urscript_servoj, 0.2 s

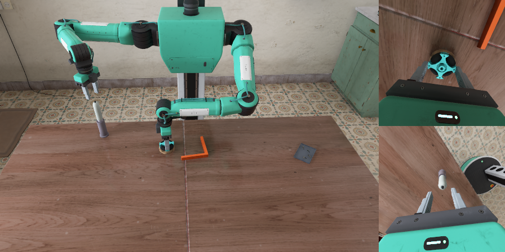R joints 76 96 -68 129 -84 95 -32, 370 -471 266, -1 0 -100, -90 43 0, 48. L joints 65 2 -89 90 65 -89 7, 468 -126 43, -1 -1 -100, 99 16 -1, 71. Torso joints 631. Base. Camera 1443 -4 989, -76 -1 -65, 0 100 0
servoj([1.3211, 1.6836, -1.1953, 2.2448, -1.4708, 1.6569, -0.5579]) # right
rq_move(143) # right
servoj([1.1386, 0.0407, -1.5589, 1.5744, 1.1403, -1.5573, 0.1220]) # left
rq_move(90) # left
set_torso([0.631])
set_base([0.000, 0.000, 0.0000])

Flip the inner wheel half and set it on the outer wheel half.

servoj([1.1379, 0.0408, -1.5593, 1.5711, 1.1396, -1.5554, 0.1194]) # left
rq_move(117) # left
set_base([0.000, 0.000, -0.0001])
